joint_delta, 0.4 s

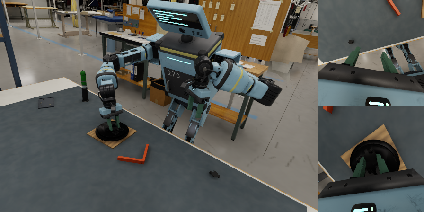R joints 101 25 -91 75 89 -72 -25, 574 -107 830, -3 21 -98, 96 -27 -8, 33. L joints 112 56 -70 112 95 -107 26, 455 284 1045, 0 0 -100, -52 -86 0, 62. Torso joints 427. Base. Camera 1191 592 1466, -73 -50 -47, -60 79 10

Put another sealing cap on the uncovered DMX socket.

R498498496503491504512467 L499500500500500500500500
